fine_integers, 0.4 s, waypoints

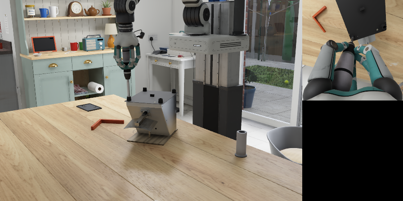R 585 169 341, -6 -9 -99, 62 78 -11, 18, tips 0 -31 149, 16 -3 146, 5 7 140, -6 10 142, -18 4 145. Base. Camera 1339 1481 571, -54 -81 -24, -83 56 -2
58458,16889,34062,-10174,-29373,1588,1793,0,-3080,14913,1552,-289,14558,507,722,14045,-582,966,14214,-1768,358,14461,0,0,0

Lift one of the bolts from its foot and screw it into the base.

58621,16904,34158,-11435,-28877,1471,322,-100,251,13056,250,-485,13958,-589,-82,13158,410,-237,13215,739,-1647,13258,-18,-2,-1
